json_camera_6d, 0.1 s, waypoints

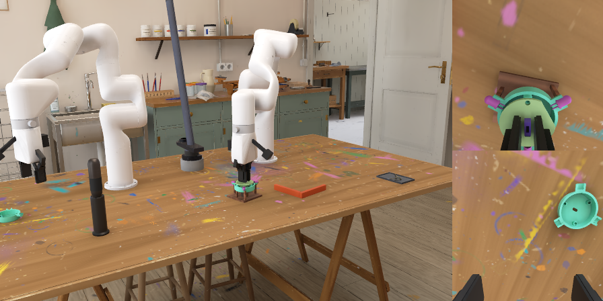R -586 75 1310, 3 97 25, -75 -14 65, 86. L 62 82 1482, 2 97 24, -57 21 -79, 13. Camera 516, -3 -97 -24
{"right": {"position": [-0.586, 0.075, 1.310], "rotation": [-0.661, 0.207, -0.721, -0.750, -0.138, 0.647], "gripper": 0.086}, "left": {"position": [0.062, 0.082, 1.482], "rotation": [0.820, 0.118, -0.560, -0.572, 0.210, -0.793], "gripper": 0.013}}

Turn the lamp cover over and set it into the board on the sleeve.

{"right": {"position": [-0.615, 0.086, 1.319], "rotation": [-0.851, 0.151, -0.502, -0.524, -0.193, 0.830], "gripper": 0.086}, "left": {"position": [0.062, 0.081, 1.482], "rotation": [0.825, 0.122, -0.552, -0.565, 0.216, -0.797], "gripper": 0.013}}
